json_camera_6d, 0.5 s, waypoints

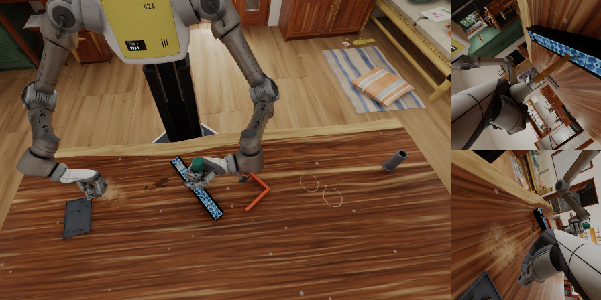R -480 177 886, 23 88 42, 90 -36 26, 0, tips 19 45 123, 20 56 124, 7 47 72, -11 45 64. L -125 122 746, -64 67 -38, 77 50 -40, 0, tips 22 -63 116, 21 -40 74, 6 -39 74, -10 -35 68. Base. Camera 869, -2 -56 -83
{"right": {"position": [-0.480, 0.177, 0.886], "rotation": [-0.373, -0.315, 0.873, 0.899, -0.356, 0.256], "gripper": 0.000, "thumb": [0.019, 0.045, 0.123], "index": [0.020, 0.056, 0.124], "middle": [0.007, 0.047, 0.072], "ring": [-0.011, 0.045, 0.064]}, "left": {"position": [-0.125, 0.122, 0.746], "rotation": [0.077, 0.551, 0.831, 0.766, 0.501, -0.403], "gripper": 0.000, "thumb": [0.022, -0.063, 0.116], "index": [0.021, -0.040, 0.074], "middle": [0.006, -0.039, 0.074], "ring": [-0.010, -0.035, 0.068]}, "base": [0.000, 0.000, 0.000]}

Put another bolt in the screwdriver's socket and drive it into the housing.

{"right": {"position": [-0.451, 0.154, 0.888], "rotation": [-0.308, -0.131, 0.943, 0.899, -0.365, 0.243], "gripper": 0.001, "thumb": [0.019, 0.049, 0.121], "index": [0.021, 0.053, 0.122], "middle": [0.007, 0.047, 0.072], "ring": [-0.010, 0.044, 0.065]}, "left": {"position": [-0.131, 0.113, 0.736], "rotation": [0.081, 0.547, 0.833, 0.766, 0.501, -0.403], "gripper": 0.000, "thumb": [0.024, -0.070, 0.112], "index": [0.022, -0.046, 0.060], "middle": [0.006, -0.050, 0.064], "ring": [-0.010, -0.044, 0.058]}, "base": [0.000, -0.001, 0.000]}
